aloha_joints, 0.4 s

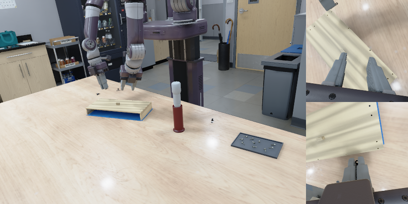R joints -13 45 45 67 29 26 -33, 446 -52 116, -6 21 -98, 32 -92 -22, 6. L joints 9 69 -4 107 63 38 -9, 417 120 137, -9 -57 -82, -88 43 -20, 40. Torso joints 830. Base. Camera 1014 999 487, -60 -70 -39, -73 67 -10
[0.152, 1.205, -0.065, 1.867, 1.105, 0.660, -0.158, 0.43, -0.221, 0.779, 0.791, 1.175, 0.507, 0.457, -0.576, 0.07, 0.830, 0.000, 0.000, 0.000]

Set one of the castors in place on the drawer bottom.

[0.141, 1.131, -0.087, 1.886, 0.682, 0.466, -0.166, 0.43, -0.291, 0.958, 0.663, 1.134, 0.011, 0.386, -0.160, 0.04, 0.830, 0.000, 0.000, 0.000]
